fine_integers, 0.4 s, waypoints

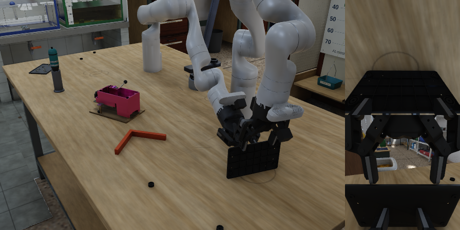R 270 568 66, 26 91 -33, 96 -27 0, 39. L 286 614 110, -5 -20 -98, 96 -27 0, 83. Camera 906 1118 586, -50 -74 -46, -83 56 0
27024,56816,6616,-16868,-12753,-11953,3854,28561,61411,10958,23928,18149,-2502,8281

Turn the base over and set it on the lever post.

27090,56699,6882,-16698,-12627,-12100,3854,28358,61016,10996,23965,18181,-2541,8173
